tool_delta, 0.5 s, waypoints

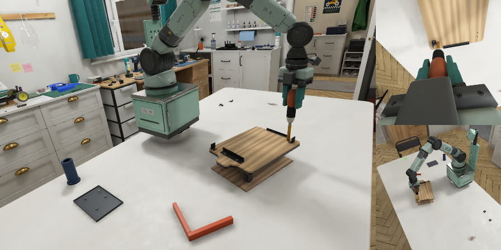R 339 284 748, 1 100 0, -59 0 81, 34. Camera 517, -3 41 91, 100 8 0

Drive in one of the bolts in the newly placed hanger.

R501499488500500500490
